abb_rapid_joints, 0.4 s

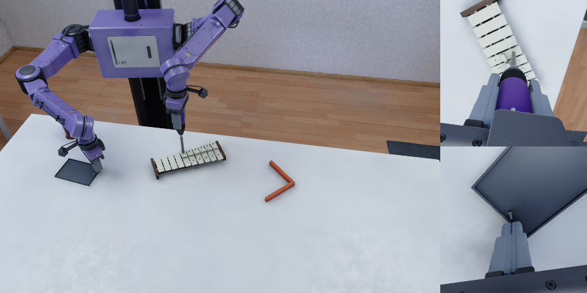R joints 87 26 87 76 57 103 69, 579 -109 27, 0 0 -100, -78 -62 0, 0. L joints 144 33 38 95 -19 -89 -44, 518 207 194, 0 -3 -100, -96 26 0, 37. Torso joints 619. Base. Camera 1466 341 1040, -70 1 -72, 2 100 -1
T_ROB_R: MoveAbsJ [87.5,26.1,87.3,76.2,56.5,103.5,69.3], vmax, fine, tool0;
T_ROB_R: g_MoveTo 0.2;
T_ROB_L: MoveAbsJ [143.9,32.6,38.3,94.9,-19.2,-89.3,-43.6], vmax, fine, tool0;
T_ROB_L: g_MoveTo 37.0;
Set_torso [619.5];
Set_base [0.0,0.0,0.0];

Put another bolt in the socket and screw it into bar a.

T_ROB_R: MoveAbsJ [86.7,26.1,87.3,76.1,56.2,102.8,70.6], vmax, fine, tool0;
T_ROB_R: g_MoveTo 5.1;
T_ROB_L: MoveAbsJ [144.1,32.6,38.3,94.9,-19.1,-89.4,-43.6], vmax, fine, tool0;
T_ROB_L: g_MoveTo 33.0;
